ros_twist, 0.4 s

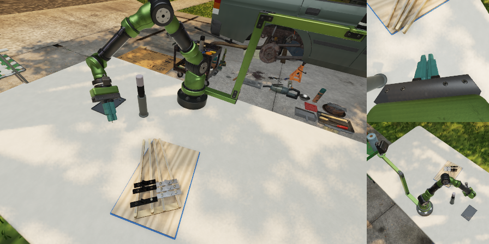R 407 -174 92, 38 51 -77, 92 -32 23, 6. Camera 721 275 562, -66 -29 -69, -47 88 8

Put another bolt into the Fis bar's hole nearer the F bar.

twist: {linear: {x: 0.090, y: 0.189, z: -0.006}, angular: {x: -0.61, y: 0.13, z: 0.30}}
gripper: {position: 0.000}
